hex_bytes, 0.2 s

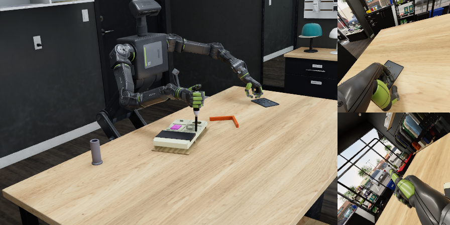R 156 502 1690, 98 0 -20, -20 -1 -98, 0, tips 66 95 80, 22 40 76, 5 36 73, -11 34 72, -29 44 76. L 463 697 2205, -9 95 -31, -98 -3 19, 2, tips 18 -34 106, 19 -59 108, 7 -44 74, -10 -40 66, -21 -39 59. Base. Camera 731, -2 32 95, 100 6 0

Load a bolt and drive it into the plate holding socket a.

7FE7FA7FF800800800FFF80080080080080080080080080080080080080080080067A7147B08377957DDFAC800800800800800800800800800800800800800800800800800800
